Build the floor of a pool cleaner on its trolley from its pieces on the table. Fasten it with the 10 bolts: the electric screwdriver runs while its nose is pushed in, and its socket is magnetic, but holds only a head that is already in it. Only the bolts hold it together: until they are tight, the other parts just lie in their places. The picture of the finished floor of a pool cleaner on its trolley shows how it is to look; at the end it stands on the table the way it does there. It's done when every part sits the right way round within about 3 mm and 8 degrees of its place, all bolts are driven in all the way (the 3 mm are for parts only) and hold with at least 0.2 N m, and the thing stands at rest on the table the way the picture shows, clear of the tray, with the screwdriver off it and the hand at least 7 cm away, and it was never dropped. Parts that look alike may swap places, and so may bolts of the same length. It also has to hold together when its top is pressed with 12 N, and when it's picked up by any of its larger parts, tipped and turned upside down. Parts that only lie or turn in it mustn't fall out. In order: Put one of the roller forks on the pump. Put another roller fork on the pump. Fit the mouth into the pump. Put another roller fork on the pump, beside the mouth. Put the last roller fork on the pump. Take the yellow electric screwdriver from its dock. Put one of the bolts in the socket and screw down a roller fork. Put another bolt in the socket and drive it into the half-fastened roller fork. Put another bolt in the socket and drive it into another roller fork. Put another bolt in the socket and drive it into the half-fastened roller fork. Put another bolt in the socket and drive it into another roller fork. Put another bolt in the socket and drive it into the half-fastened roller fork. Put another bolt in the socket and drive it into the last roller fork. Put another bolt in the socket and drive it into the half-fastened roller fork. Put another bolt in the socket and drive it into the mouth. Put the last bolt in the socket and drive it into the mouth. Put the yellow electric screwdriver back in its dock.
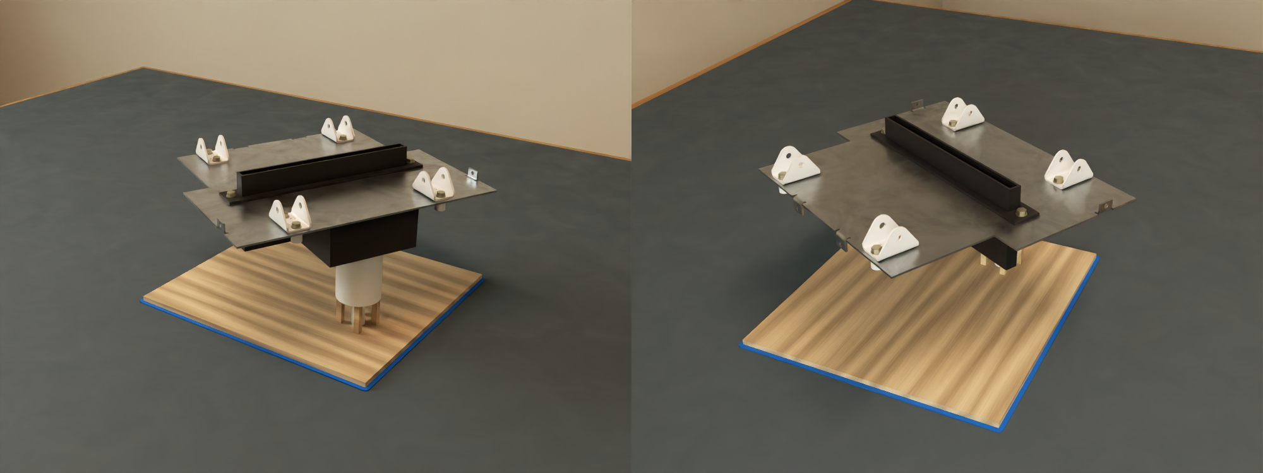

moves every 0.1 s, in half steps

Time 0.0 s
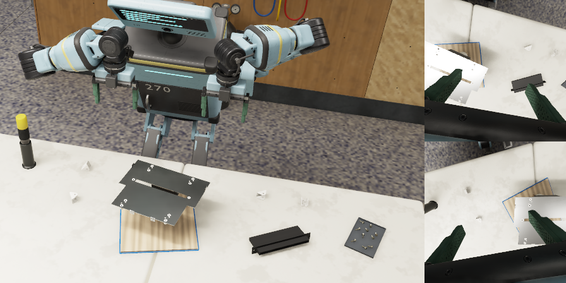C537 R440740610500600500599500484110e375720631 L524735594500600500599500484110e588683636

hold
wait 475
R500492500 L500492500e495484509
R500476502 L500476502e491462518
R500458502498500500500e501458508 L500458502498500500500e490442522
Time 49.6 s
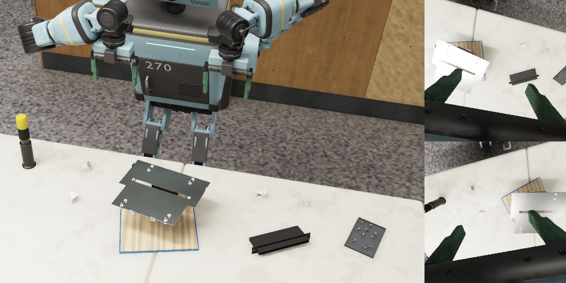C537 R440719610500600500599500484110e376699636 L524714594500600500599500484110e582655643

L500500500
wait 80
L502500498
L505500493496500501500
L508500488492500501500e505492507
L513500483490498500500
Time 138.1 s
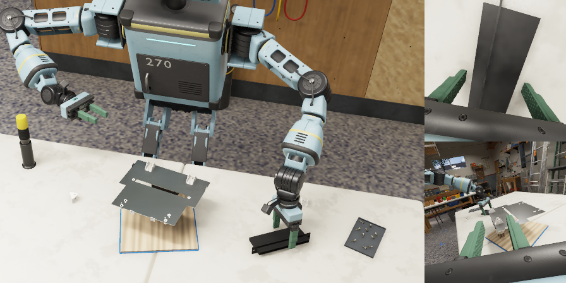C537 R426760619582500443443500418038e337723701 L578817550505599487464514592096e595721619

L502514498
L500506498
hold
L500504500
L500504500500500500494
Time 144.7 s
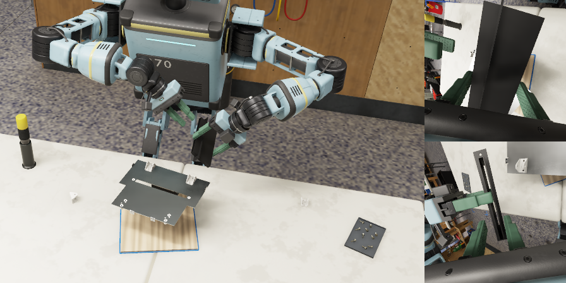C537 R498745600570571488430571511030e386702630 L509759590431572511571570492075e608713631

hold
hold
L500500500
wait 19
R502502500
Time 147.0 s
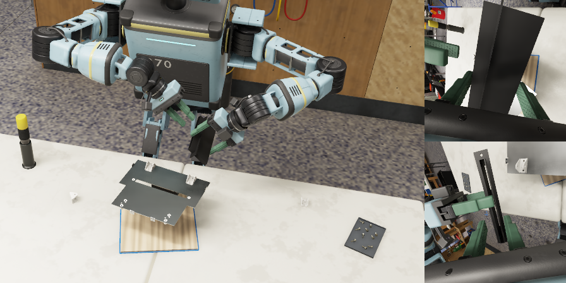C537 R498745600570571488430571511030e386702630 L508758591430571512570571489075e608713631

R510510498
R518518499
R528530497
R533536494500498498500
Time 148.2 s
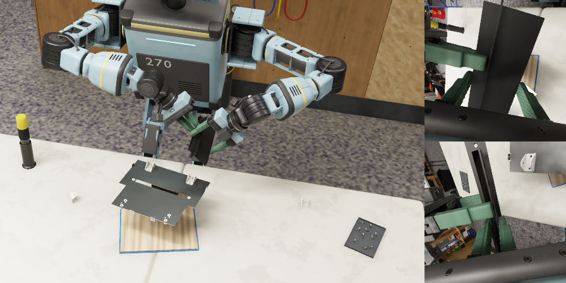C537 R506754599570570489430571510014e394705627 L508758591430571512570571489075e608713631

hold
R500500500500500500486
hold
hold
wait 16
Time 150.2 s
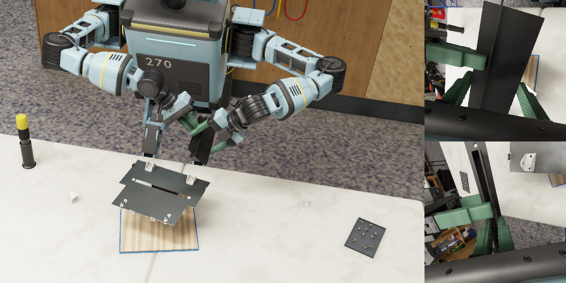C537 R506754599570570489430571510011e394705627 L508758591430571512570571489075e608713631

L500500500500500500518
hold
hold
hold
hold
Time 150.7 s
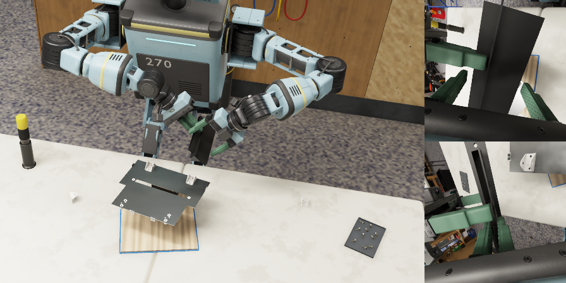C537 R506754599570570489430571510011e394705627 L508758591430571512570571489093e608713631

L506494499
L514486498
L528470495
L540456495
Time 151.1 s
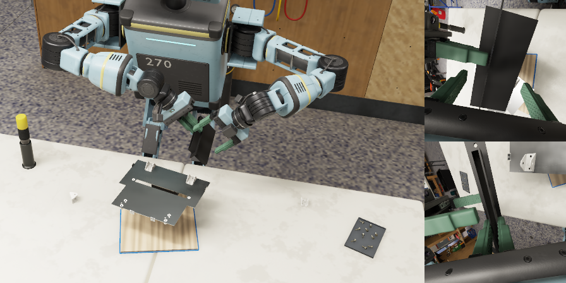C537 R506754599570570489430571510011e394705627 L512754590430571511570571489093e609713632

R495498495497498505500 L548444494
R488496488490492510500 L547436492
R478496478481482518500 L543432492
R466496468472474527500 L538436495e511480516
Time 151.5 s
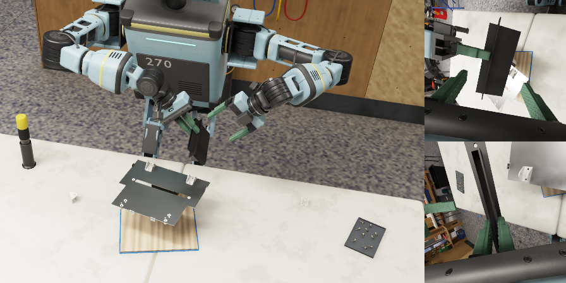C537 R502753595564576488423564496011e395704627 L522740588430571511570571489093e613710637

R454494457466464537500 L528454497
R446492451461456544500 L516474499
R445490445462452547500 L506488499
R443496445466450549500 L502498498
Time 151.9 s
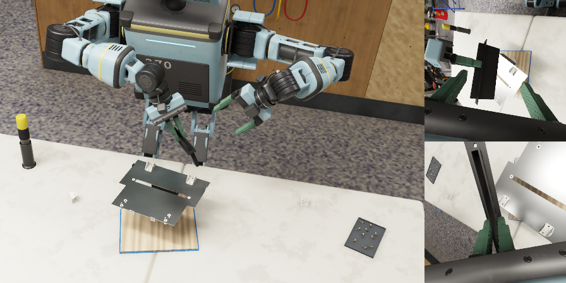C537 R491752585541589483416530455011e398698627 L525735588430571512570571489093e614708639

R444502449472448548500
R449508454476446549500
R456524461481446550500e542484497
R464540470484446550500
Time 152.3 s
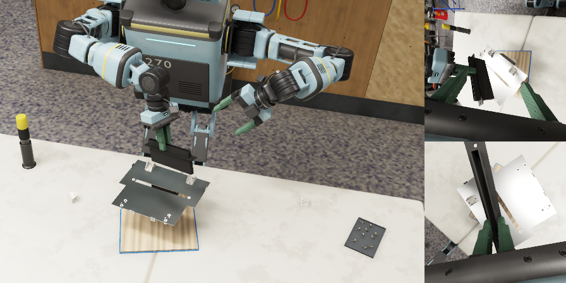C537 R480755575514597479437492422011e405694626 L525734588430571512570571489093e614707639

R472550479489454543500 L500500500
R479558487494464534500
R488546492496474523500
R494540499499486514500
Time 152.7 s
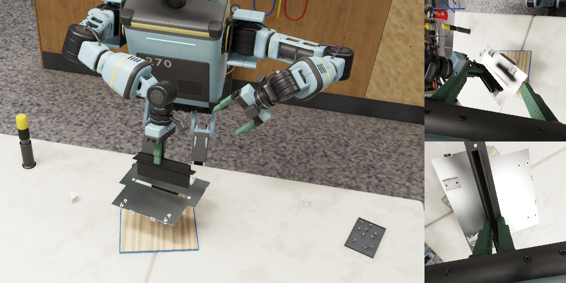C537 R477767573498597477462477410011e413696624 L525735588430571512570571489093e614707639

R498528502499494506500
R500514500
R500506500
hold
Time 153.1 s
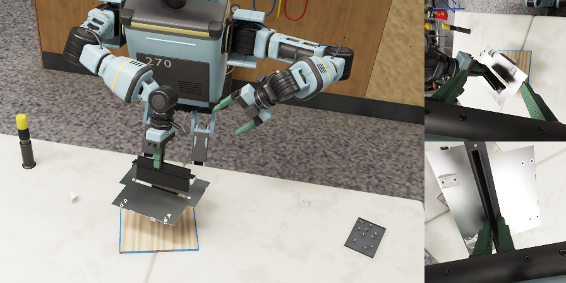C537 R476770573496597476464476410011e414698624 L525735588430571512570571489093e614707639

hold
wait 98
R500502500
R500506498
R498510498
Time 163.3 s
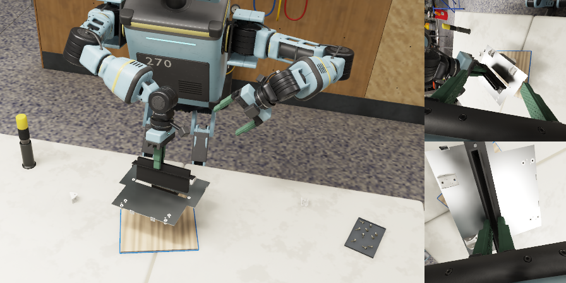C537 R476771573496597476463477410011e414699624 L525735588430571512570571489093e614707639

R498510500
R498508500
R498508500
R500508500
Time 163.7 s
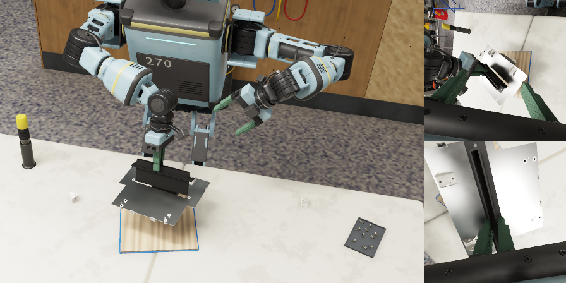C537 R476772573496597476463477410011e413700624 L525735588430571512570571489093e614707639

R500506500
R498504500
R496504503
R494502503
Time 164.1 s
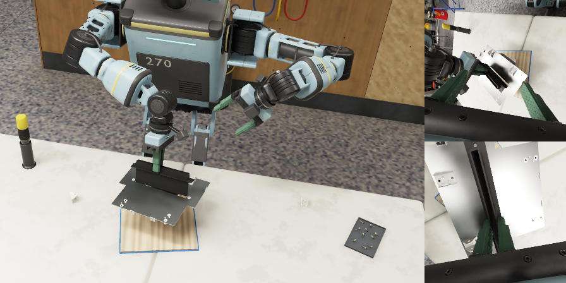C537 R476773573496597476464476410011e413700624 L525735588430571512570571489093e614707639

R494502503
R494502501500500500500
R498502500500500502500
R500504500501500504500
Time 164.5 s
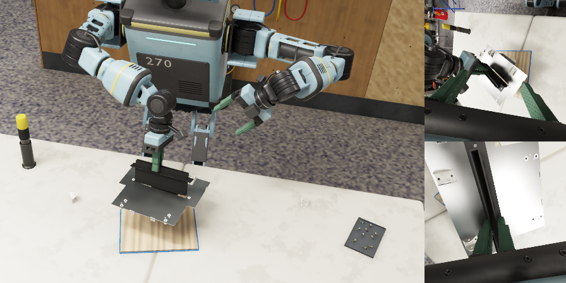C537 R475774573496597476464476410011e413700624 L525735588430571512570571489093e614707639

R500504500501498506500
R500504500501498506500
R500504500501500506500
R502504500
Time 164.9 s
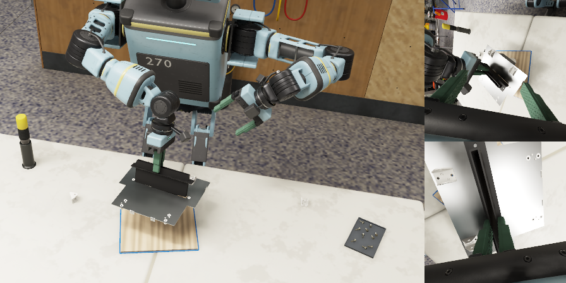C537 R476774573492597477465475409011e415700623 L525735588430571512570571489093e614707639

R502502500
R504500501
R505500503
R503500506
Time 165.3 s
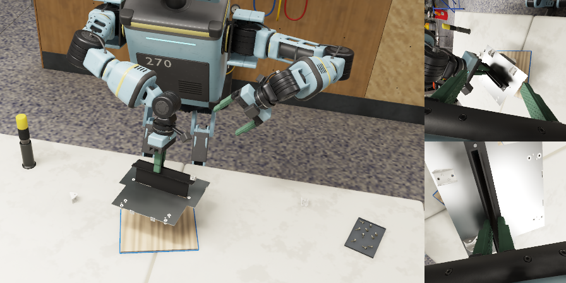C537 R476775574492597477465475410011e416701623 L525735588430571512570571489093e614707639

R503500508
hold
R503502508
hold
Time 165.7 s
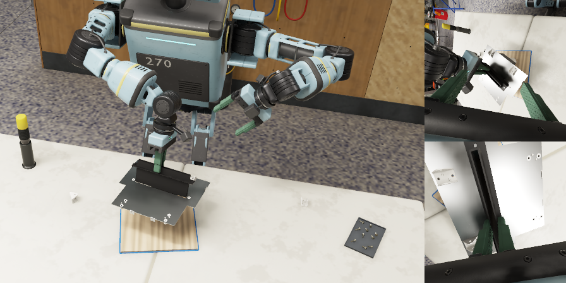C537 R476775574491597475465474410011e416700623 L525735588430571512570571489093e614707639

hold
hold
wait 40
R503502506506500499500
R503504504
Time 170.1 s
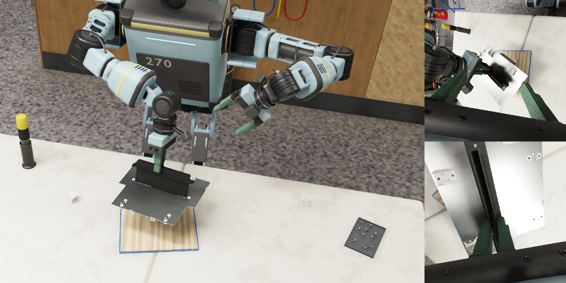C537 R476775574491597476465475410011e416700623 L525735588430571512570571489093e614707639

R502504502506500499500
R502506502506500499500
R500508500508498497500
R500510500509498496500
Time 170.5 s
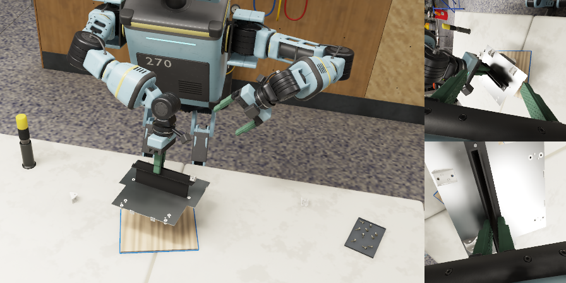C537 R476775573493598479465478409011e416701623 L525735588430571512570571489093e614707639

R500510498511500496500
R502508498511500496500
R502510498509500496500
R500510498509500496500
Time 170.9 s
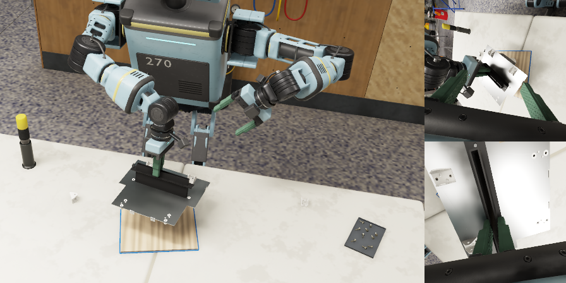C537 R476777572495599486464485408011e417704623 L525735588430571512570571489093e614707639

R500510498509498496500
R500510498509500496500
R500510498511500496500
R502510498511500496500
